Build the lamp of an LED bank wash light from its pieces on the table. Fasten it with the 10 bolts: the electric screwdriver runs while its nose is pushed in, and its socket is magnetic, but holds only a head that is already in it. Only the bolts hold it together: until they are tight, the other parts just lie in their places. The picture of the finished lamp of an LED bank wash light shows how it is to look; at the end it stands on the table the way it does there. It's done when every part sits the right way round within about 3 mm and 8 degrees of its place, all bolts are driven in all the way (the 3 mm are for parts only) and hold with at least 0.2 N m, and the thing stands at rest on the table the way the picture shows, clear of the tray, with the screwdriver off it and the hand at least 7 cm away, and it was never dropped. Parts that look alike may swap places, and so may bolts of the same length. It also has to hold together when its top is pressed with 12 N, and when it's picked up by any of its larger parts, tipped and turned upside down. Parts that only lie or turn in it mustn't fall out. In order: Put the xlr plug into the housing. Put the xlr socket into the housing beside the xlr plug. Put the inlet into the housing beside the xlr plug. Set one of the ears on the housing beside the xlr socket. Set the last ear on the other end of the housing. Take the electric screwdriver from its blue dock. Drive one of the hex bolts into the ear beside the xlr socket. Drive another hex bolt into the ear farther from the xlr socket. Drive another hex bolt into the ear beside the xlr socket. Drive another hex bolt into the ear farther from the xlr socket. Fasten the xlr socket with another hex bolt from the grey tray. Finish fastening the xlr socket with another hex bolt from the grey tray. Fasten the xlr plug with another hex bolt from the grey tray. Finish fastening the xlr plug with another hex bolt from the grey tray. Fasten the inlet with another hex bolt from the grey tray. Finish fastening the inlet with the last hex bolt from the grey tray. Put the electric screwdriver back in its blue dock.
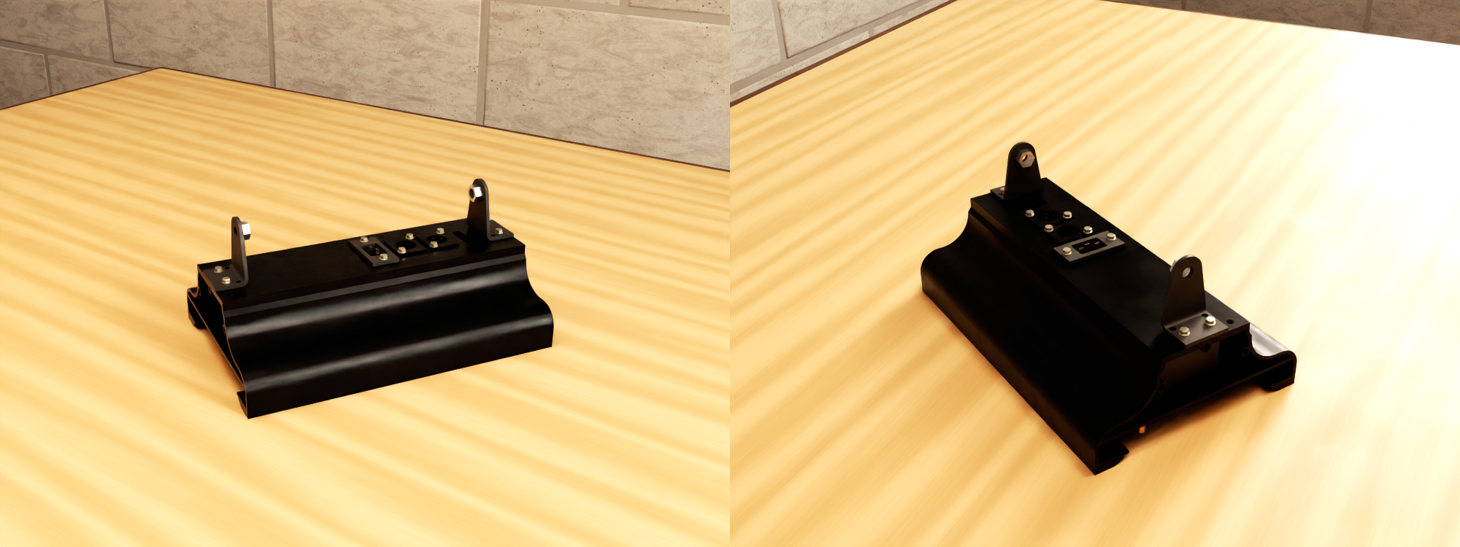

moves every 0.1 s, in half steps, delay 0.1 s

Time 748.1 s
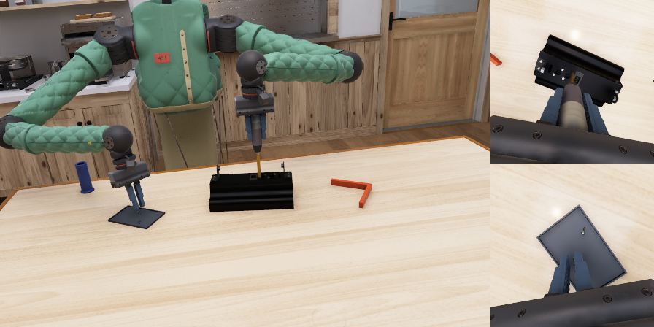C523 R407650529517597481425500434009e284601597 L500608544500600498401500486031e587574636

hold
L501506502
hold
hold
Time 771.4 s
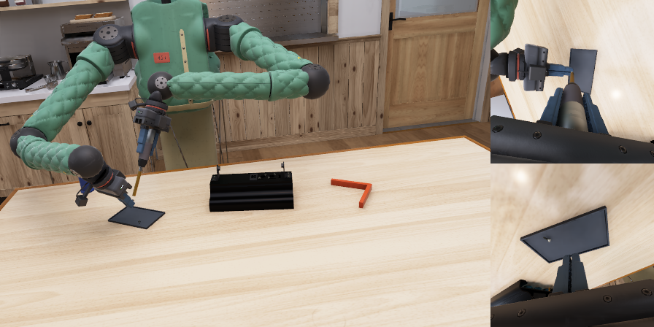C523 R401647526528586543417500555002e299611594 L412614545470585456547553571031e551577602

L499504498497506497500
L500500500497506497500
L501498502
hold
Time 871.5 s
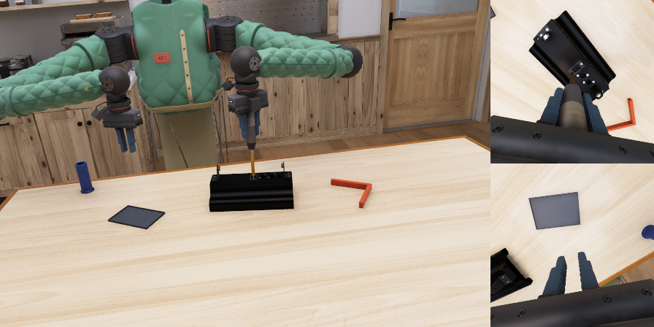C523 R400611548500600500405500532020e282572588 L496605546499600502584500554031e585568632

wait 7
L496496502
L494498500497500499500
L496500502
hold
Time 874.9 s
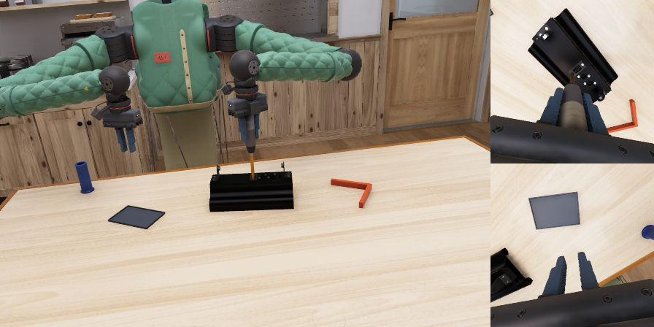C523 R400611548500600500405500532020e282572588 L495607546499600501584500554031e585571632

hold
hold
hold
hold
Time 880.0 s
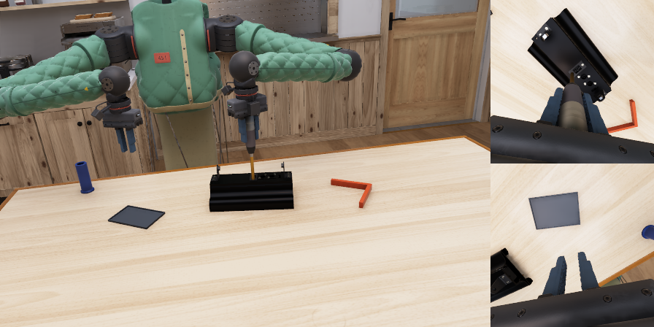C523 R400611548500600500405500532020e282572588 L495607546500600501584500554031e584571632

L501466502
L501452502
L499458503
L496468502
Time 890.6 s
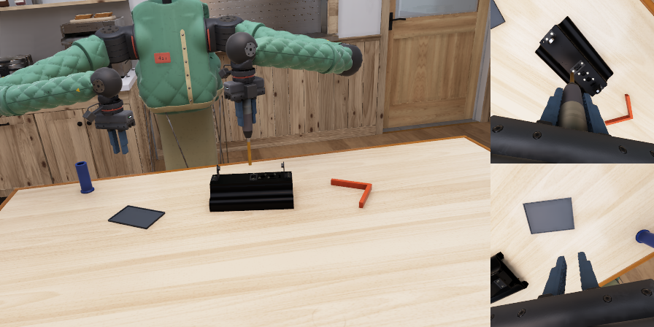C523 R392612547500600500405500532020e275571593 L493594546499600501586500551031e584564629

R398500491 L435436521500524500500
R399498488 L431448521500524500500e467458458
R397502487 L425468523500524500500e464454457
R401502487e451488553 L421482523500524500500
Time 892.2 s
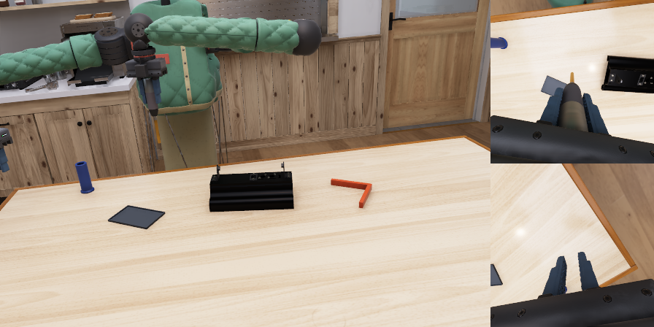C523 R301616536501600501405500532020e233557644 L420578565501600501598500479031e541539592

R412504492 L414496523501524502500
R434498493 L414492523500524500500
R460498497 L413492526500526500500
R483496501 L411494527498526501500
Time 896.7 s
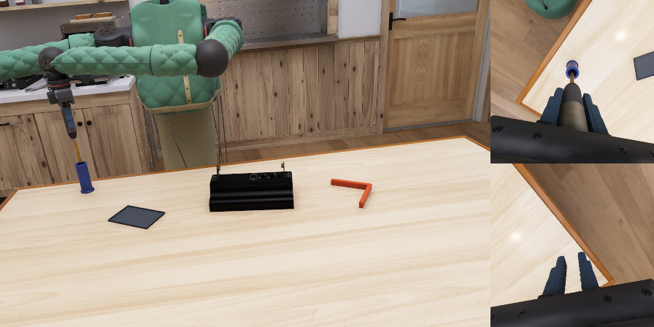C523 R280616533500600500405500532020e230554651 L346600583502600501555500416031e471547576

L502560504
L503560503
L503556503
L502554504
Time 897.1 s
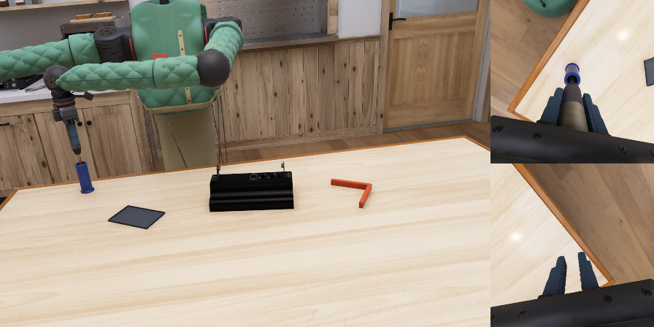C523 R280616533500600500405500532020e230554651 L347615583502600501555500416031e471555576

L502544504
L502528504
L503512501
L501506502
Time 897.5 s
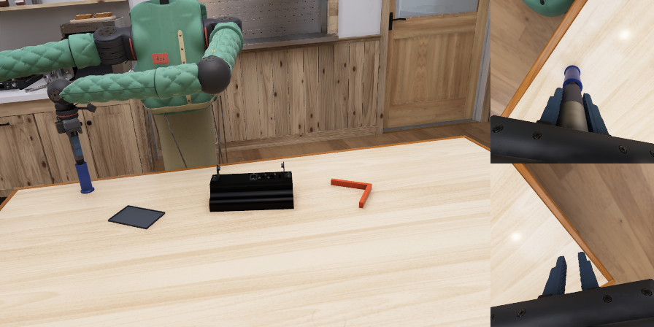C523 R280616533500600500405500532020e230554651 L347624583502600501554500416031e471560577

L501502502
hold
hold
hold
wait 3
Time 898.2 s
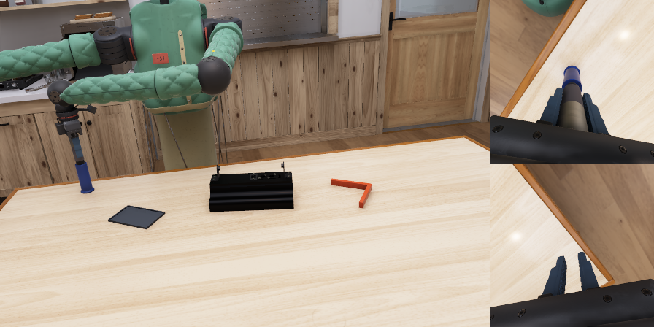C523 R280616533500600500405500532020e230554651 L347625583502600501555500416031e471561577

hold
hold
L501500502501500502521
hold
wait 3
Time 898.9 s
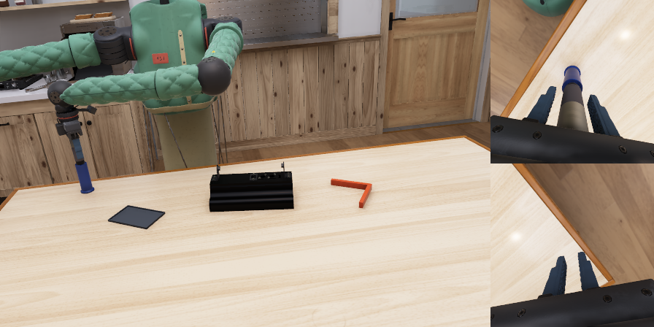C523 R279616533500600500405500532020e230554651 L347625583502600501554500416052e471561577

hold
L502490504
L502480504
L501464502
L500446500
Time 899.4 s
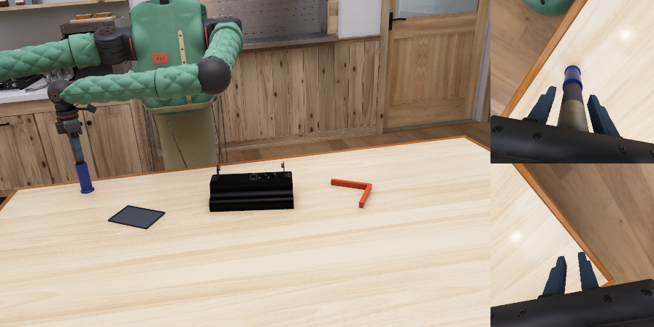C523 R280616533500600500405500532020e230554651 L347623583501600501555500416052e471560577

L500434500
L501428502
L502428504
L500432506
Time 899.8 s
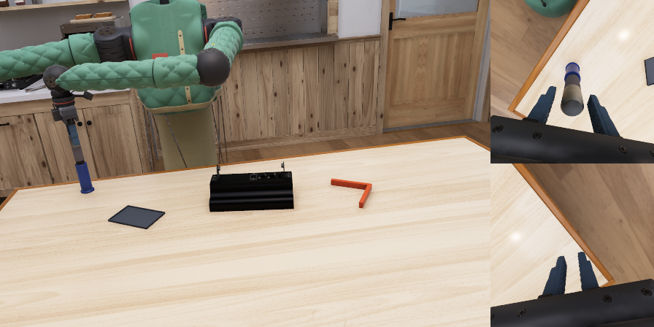C523 R280616533500600500405500532020e230554651 L346610583501600501555500416052e471553576

L500444504
L502458504
L503478503
L503488501
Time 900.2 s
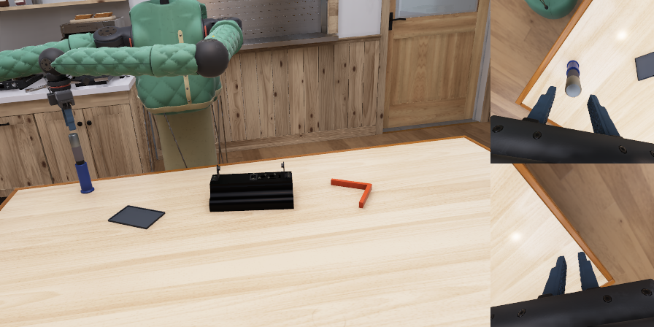C523 R280616533500600500405500532020e230554651 L346599583501600501555500416052e471547576

hold
hold
L502498504
hold
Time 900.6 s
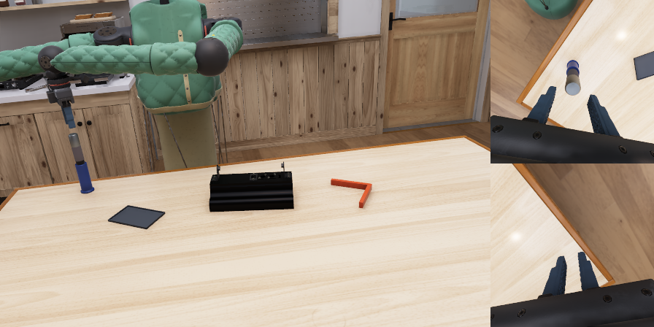C523 R280616533500600500405500532020e230554651 L346597583501600501555500416052e471546576

hold
hold
hold
hold
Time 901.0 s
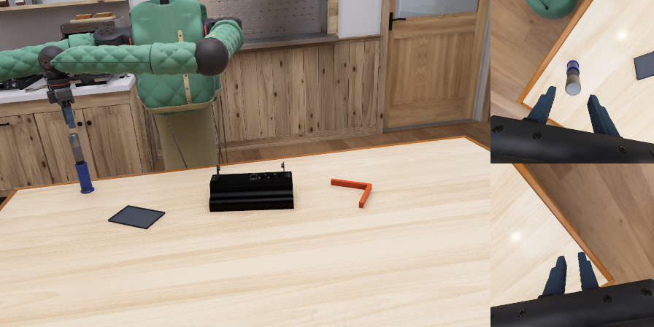C523 R280616533500600500405500532020e230554651 L346598583501600501555500416052e471546576

hold
hold
hold
hold
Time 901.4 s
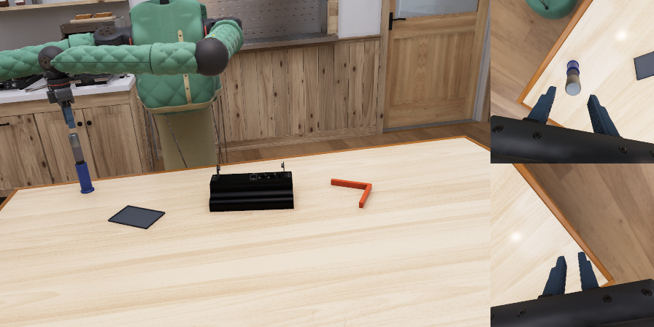C523 R280616533500600500405500532020e230554651 L346598583501600501555500416052e471546576

done
